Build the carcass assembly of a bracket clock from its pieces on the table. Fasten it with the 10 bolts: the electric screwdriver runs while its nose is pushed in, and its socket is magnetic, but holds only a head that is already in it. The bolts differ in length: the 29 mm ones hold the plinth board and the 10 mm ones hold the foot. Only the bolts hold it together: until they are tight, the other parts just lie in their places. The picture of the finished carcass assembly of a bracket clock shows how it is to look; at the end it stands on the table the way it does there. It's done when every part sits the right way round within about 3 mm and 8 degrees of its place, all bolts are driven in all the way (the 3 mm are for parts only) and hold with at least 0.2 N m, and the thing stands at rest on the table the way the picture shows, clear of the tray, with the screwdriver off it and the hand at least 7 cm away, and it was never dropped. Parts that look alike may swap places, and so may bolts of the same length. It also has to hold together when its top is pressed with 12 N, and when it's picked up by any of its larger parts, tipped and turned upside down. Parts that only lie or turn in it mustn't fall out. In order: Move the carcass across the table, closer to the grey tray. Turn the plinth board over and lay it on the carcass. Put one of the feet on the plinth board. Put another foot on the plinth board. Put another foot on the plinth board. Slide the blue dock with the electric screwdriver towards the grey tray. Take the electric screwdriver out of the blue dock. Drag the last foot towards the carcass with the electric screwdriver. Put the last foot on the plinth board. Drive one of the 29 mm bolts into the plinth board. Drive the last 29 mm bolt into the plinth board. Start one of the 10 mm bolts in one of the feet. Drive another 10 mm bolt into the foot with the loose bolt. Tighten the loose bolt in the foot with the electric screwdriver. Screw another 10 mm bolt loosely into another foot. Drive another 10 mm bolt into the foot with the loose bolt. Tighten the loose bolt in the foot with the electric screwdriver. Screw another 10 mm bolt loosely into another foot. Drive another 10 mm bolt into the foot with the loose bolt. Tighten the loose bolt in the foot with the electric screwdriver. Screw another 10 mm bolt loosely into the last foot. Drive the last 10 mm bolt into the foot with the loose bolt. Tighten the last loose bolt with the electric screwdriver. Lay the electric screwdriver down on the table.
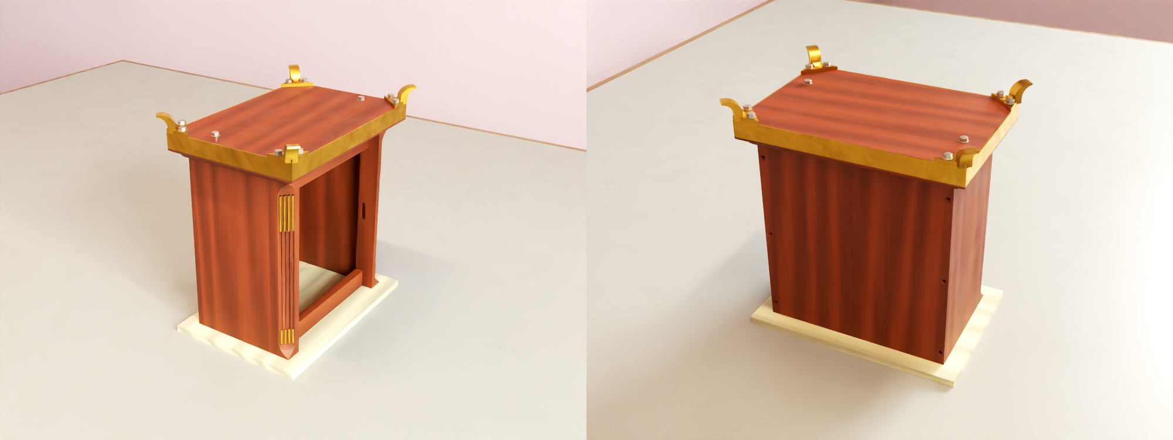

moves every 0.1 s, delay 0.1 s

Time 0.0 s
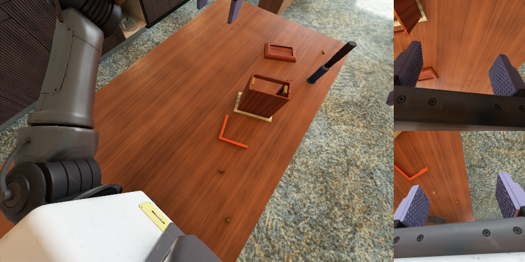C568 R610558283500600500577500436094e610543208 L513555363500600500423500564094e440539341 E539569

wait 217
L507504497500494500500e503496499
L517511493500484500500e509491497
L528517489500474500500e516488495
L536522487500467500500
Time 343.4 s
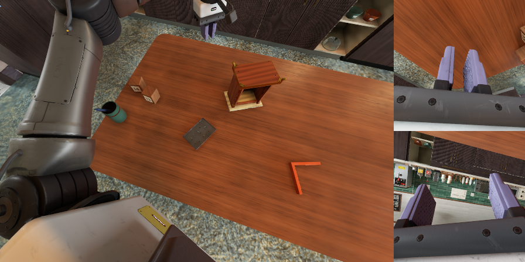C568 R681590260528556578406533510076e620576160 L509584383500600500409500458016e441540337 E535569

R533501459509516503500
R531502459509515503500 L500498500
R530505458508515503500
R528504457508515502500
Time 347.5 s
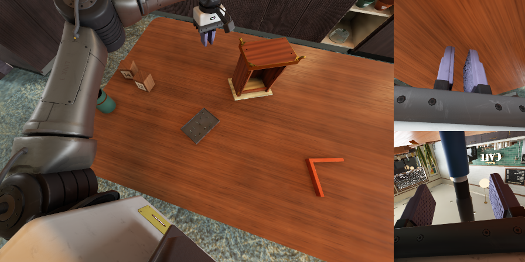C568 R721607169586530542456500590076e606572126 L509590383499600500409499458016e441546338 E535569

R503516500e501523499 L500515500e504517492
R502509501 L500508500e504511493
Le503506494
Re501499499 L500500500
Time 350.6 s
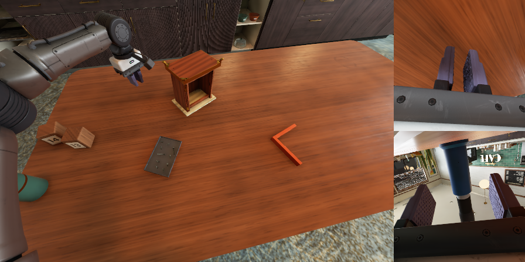C556 R721606301547529583413500549076e650572200 L426588360500600500448499415016e395544284 E501556

E328437
E335440
E348445
E368451
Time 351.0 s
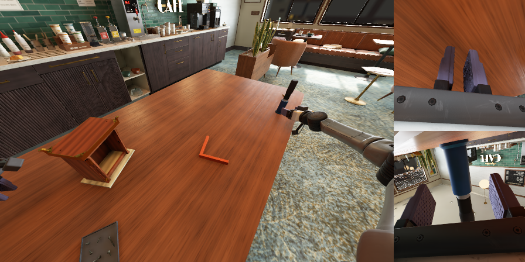C541 R619611428480529593402500479076e633577305 L360594276500600499518499402016e387549199 E460541

E392460
E421471
E452483
hold
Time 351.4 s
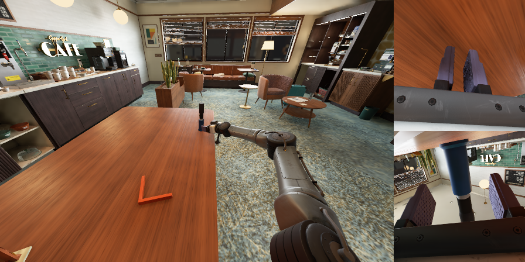C530 R507615460437529572425500434076e578581359 L354598200500600499563499423016e416553146 E431530

hold
hold
hold
hold
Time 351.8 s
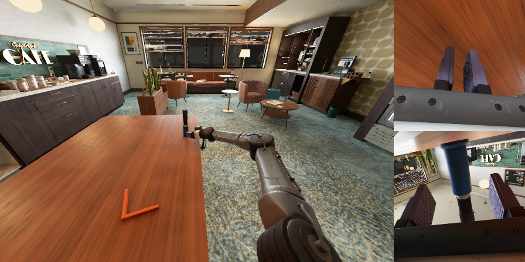C528 R488616460431529566430500428076e567582365 L357598188500600499570499428016e423554140 E426529

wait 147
R501499501499500499500
R501499502498500497500
R499500501497500496500
R498500501497500497500
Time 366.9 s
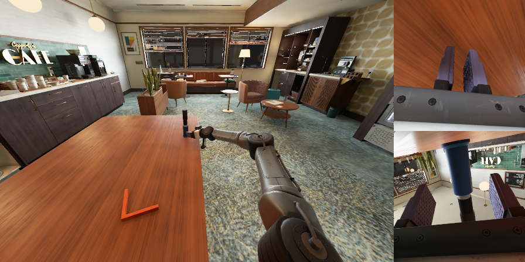C528 R488615460432533566431500428076e567581365 L357599188500600500570499428016e423554140 E426529

R498500501497500497500
R499500501497500497500
R499501503496500496500
R497500505494500494500
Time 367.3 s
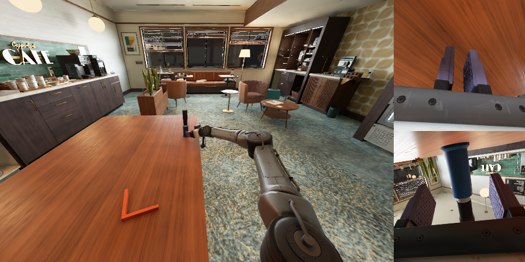C528 R487616461434539564431500428076e565580366 L357598188500600500570500428016e423554140 E426529

R494501507494500494500
R491502509
R490503509
R491504509501500501500e483507502
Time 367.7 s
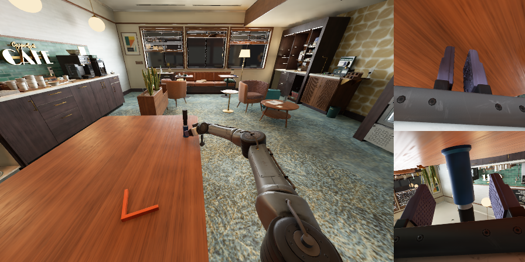C528 R484616464436547561431500428076e559579367 L357598188500600500570500428016e423554140 E426529

R492504508503500503500
R492505508504500504500
R492504508504500504500
R492505507504500504500
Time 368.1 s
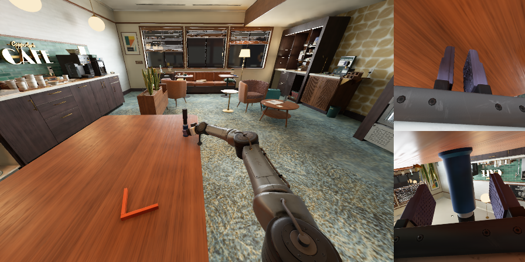C528 R481617467434541563431500428076e552581368 L357597188500600499570499428016e423553140 E426529

R492505507505501504500
R493506507505501504500e486517499
R496505505503500503500
R500505503
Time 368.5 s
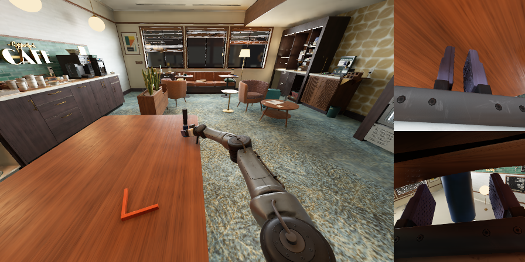C528 R477619470432534565431500428076e546587368 L357598188500600500570500428016e423554140 E426529

hold
hold
hold
R500500500
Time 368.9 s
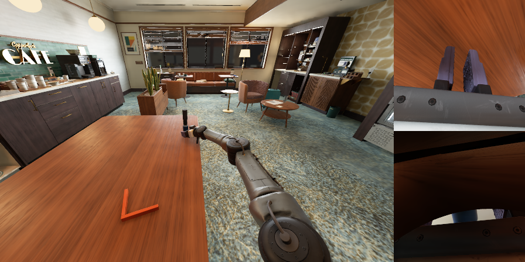C528 R478620470432533565431500428076e544589368 L357598188500600500570499428016e423554140 E426529

hold
hold
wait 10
R500500500500500501474
R498501502501500501500
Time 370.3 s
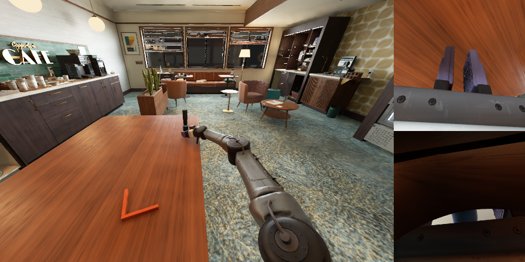C528 R478620470432533565431500428076e545589368 L357598188500600500570500428016e423554140 E426529

R495502504502500501500
R494503505502500502500
R495503505
R497502503
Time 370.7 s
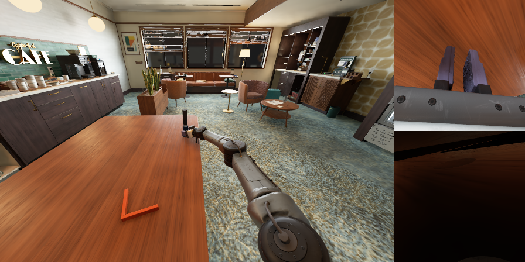C528 R476621472431530566431500428051e541592367 L357598188500600499570500428016e423554140 E426529

hold
hold
R501501500500501500460
R500501500500501500460
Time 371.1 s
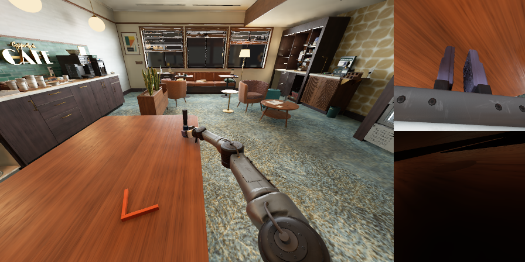C528 R475621473431529566431500428050e538593367 L357598188500600500570500428016e423554140 E426529

R500500500500500500460
hold
R500500500500500500460
R501500501501500500460
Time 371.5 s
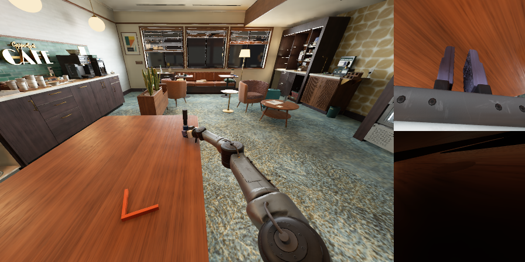C529 R475622472431529566430500428041e538593367 L357598188500600500570500428016e423554140 E426529

hold
hold
hold
hold
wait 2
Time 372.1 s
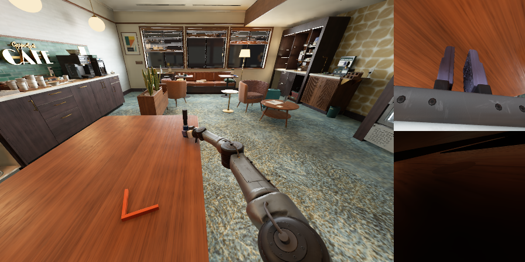C529 R475622472431529566431500428040e538593367 L357598188500600499570500428016e423554140 E426529

hold
hold
hold
hold
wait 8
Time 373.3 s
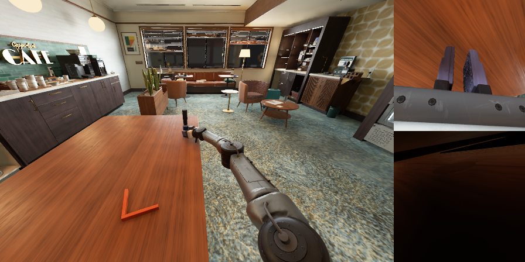C529 R475622472431529566431500428040e538593367 L357598188500600499570500428016e423554140 E426529

R501499501500501500500
hold
hold
hold
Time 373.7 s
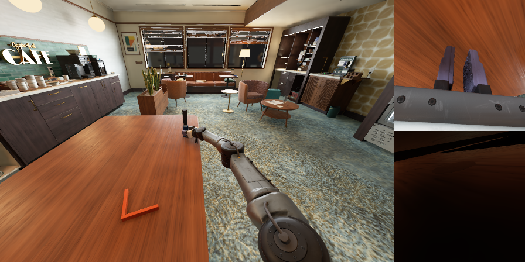C529 R475622472431529566431500428040e538593367 L357598188500600499570500428016e423554140 E426529

hold
R501500501
hold
hold
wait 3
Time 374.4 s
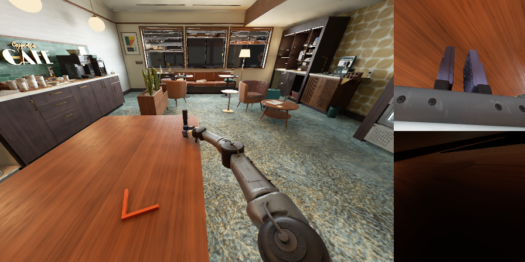C529 R475622472431529566430500428040e538593367 L357598188500600500570500428016e423554140 E426529

hold
hold
hold
hold
hold
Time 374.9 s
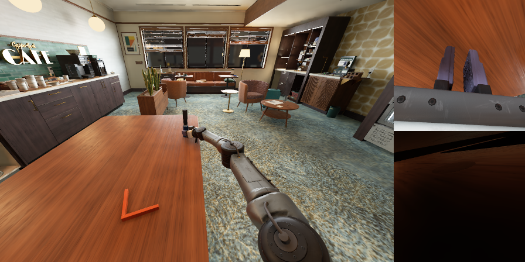C529 R475622472431529566431500428040e538593367 L357598188500600499570500428016e423554140 E426529

hold
hold
hold
hold
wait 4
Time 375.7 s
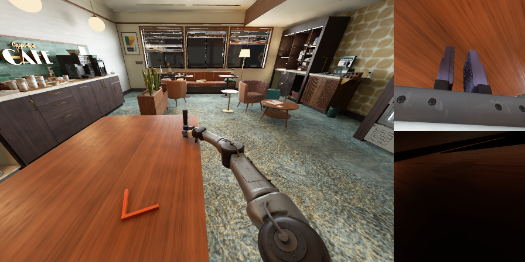C529 R475622472431529566431499428040e538593367 L357598188500600499570500428016e423554140 E426529

hold
hold
hold
hold
hold
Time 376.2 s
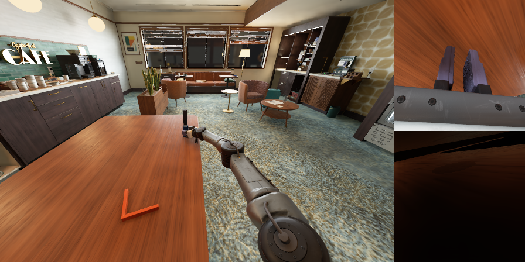C529 R475622472431529566431500428040e538593367 L357598188500600499570500428016e423554140 E426529

hold
R501499501
R501498501
R501497502
R501496502e500503499
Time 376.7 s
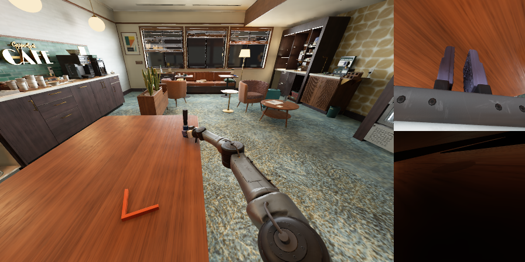C529 R475622472431529566431499428040e538593367 L357598188500600499570500428016e423554140 E426529

R501496502
R501495502
R501494502
R501494502
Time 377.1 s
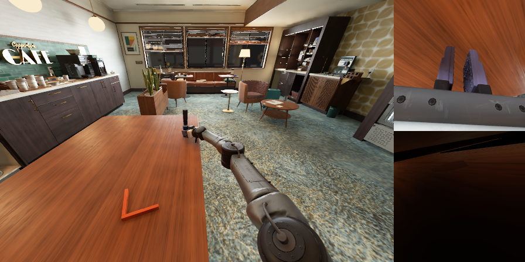C529 R475621472431530566431500428040e538594367 L357598188500600499570499428016e423554140 E426529

R501493502
R501493502
R501493502
hold
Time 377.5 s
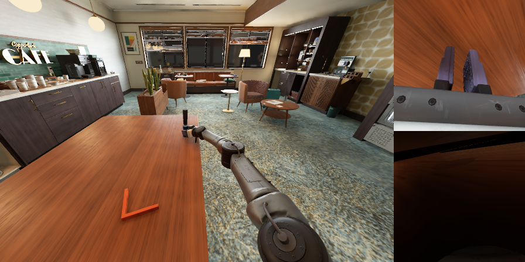C529 R475621472432530566430500428040e538593367 L357598188500600499570499428016e423554140 E426529

hold
hold
hold
R500496502
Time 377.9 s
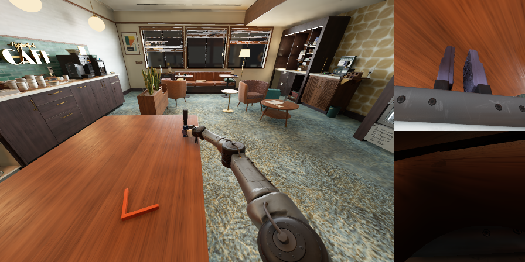C529 R475620472431530566430499428040e539593368 L357598188500600499570499428016e423554140 E426529

hold
hold
hold
hold
